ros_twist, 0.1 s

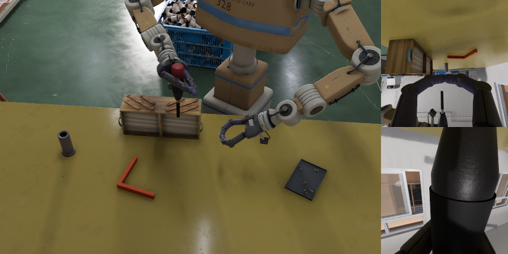R 614 104 1117, 64 77 1, -77 64 0, 0, tips 0 24 142, 0 31 157. L 512 182 898, 40 -75 -52, 89 46 1, 0, tips 0 8 130, 0 -6 130. Base. Camera 1282 576 1781, -60 -39 -70, -56 83 1

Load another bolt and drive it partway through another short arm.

right_twist: {linear: {x: 0.000, y: 0.000, z: 0.000}, angular: {x: 0.00, y: 0.00, z: 0.00}}
right_gripper: {position: 0.000}
right_thumb: {thumb_x: 0.000, thumb_y: 0.000, thumb_z: 0.000}
right_index: {index_x: 0.000, index_y: 0.000, index_z: 0.000}
left_twist: {linear: {x: 0.044, y: -0.130, z: 0.049}, angular: {x: -0.59, y: -0.29, z: -0.06}}
left_gripper: {position: 0.000}
left_thumb: {thumb_x: 0.000, thumb_y: 0.000, thumb_z: 0.000}
left_index: {index_x: 0.000, index_y: 0.000, index_z: 0.000}
cmd_vel: {linear: {x: 0.000, y: 0.000}, angular: {z: 0.00}}
